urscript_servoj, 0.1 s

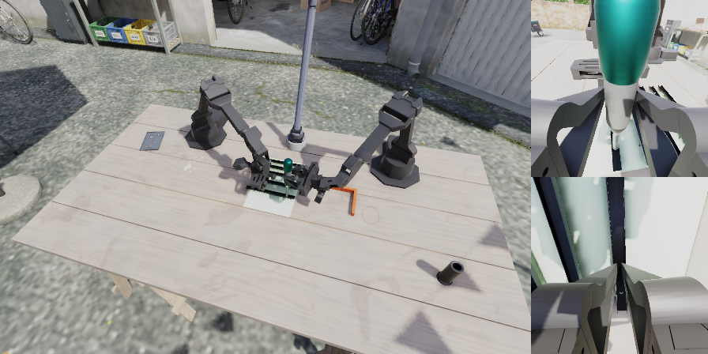R joints 55 33 78 0 68 145, 346 -67 792, 0 0 -100, 100 0 0, 5. L joints 37 22 108 95 60 53, 347 38 903, -16 -95 -25, -99 16 1, 29. Camera 1066 196 1683, -64 -22 -73, -29 96 -3
servoj([0.9542, 0.5824, 1.3643, -0.0005, 1.1944, 2.5261]) # right
rq_move(234) # right
servoj([0.6399, 0.3796, 1.8773, 1.6667, 1.0453, 0.9267]) # left
rq_move(143) # left

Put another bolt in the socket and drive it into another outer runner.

servoj([0.6437, 0.3758, 1.8775, 1.6643, 1.0336, 0.9344]) # left
rq_move(182) # left
